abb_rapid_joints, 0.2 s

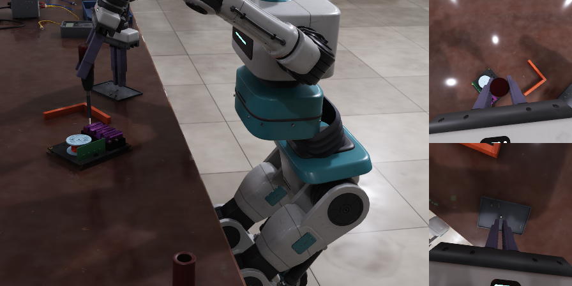R joints 121 60 -125 107 -78 80 3, 431 -326 32, -2 -2 -100, 63 -78 0, 10. L joints 126 13 -109 86 -78 75 -109, 549 23 191, 42 0 -91, 1 -100 0, 37. Torso joints 206. Base. Camera 589 1675 758, -20 -88 -42, -98 21 4
T_ROB_R: MoveAbsJ [120.6,59.9,-125.2,107.2,-77.7,79.6,2.7], vmax, fine, tool0;
T_ROB_R: g_MoveTo 9.6;
T_ROB_L: MoveAbsJ [125.7,12.5,-108.7,86.5,-78.2,74.9,-108.9], vmax, fine, tool0;
T_ROB_L: g_MoveTo 37.2;
Set_torso [206.5];
Set_base [0.0,0.0,0.0];

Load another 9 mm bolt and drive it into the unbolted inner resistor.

T_ROB_R: MoveAbsJ [119.4,59.8,-125.4,107.2,-78.6,78.5,1.9], vmax, fine, tool0;
T_ROB_R: g_MoveTo 9.8;
T_ROB_L: MoveAbsJ [125.7,12.8,-108.7,86.9,-78.3,74.8,-108.7], vmax, fine, tool0;
T_ROB_L: g_MoveTo 25.5;
